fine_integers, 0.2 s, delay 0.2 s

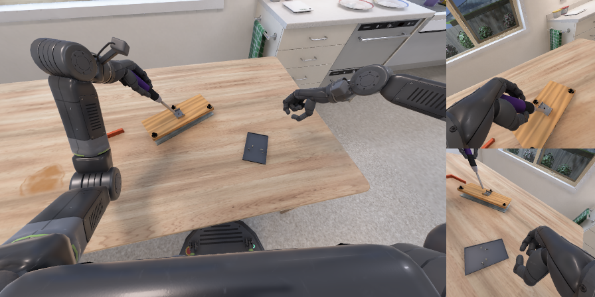R 482 -270 155, -13 28 -95, 87 49 2, 2, tips 17 35 106, 18 59 107, 6 43 74, -10 40 66, -22 39 60. L 565 225 225, 14 -31 -94, -99 -12 -11, 23, tips 15 -28 124, 23 -66 124, 6 -66 124, -10 -42 56, -22 -42 51. Base. Head -3 53. Camera 109 -5 555, 53 -3 -85, -6 -100 0
48179,-27024,15450,-14501,-24754,-2578,157,1747,3455,10636,1827,5897,10737,613,4326,7427,-964,4036,6635,-2157,3936,5990,56546,22547,22547,22088,-19842,4713,2327,1539,-2778,12353,2277,-6582,12447,597,-6627,12441,-991,-4224,5634,-2168,-4157,5098,0,0,0,-590,9224

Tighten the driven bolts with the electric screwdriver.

48161,-27027,15461,-14519,-24758,-2577,121,1753,3459,10636,1814,5914,10735,606,4323,7433,-966,4024,6568,-2146,3936,5953,56534,22554,22640,22088,-19845,4718,836,1639,-4978,11653,2212,-5712,12225,589,-5644,12085,-988,-4266,5570,-2132,-4159,5095,3,0,-3,-592,9224
